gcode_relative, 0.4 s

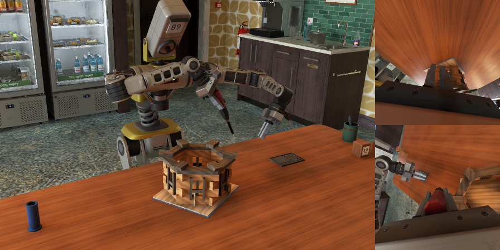R 437 72 356, 20 59 -78, 55 -73 -41, 30. L 435 304 171, -3 -52 -85, 94 -31 16, 12. Base. Camera 1688 -857 827, -80 49 -34, 52 85 1

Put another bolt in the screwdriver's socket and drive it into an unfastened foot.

T1 G91 G1 X-27.3 Y-11.0 Z31.5 A-21.1 B-1.2 C-1.5 S0.0
T2 G91 G1 X-8.8 Y67.6 Z-29.9 A10.9 B-8.4 C-21.9 S11.6
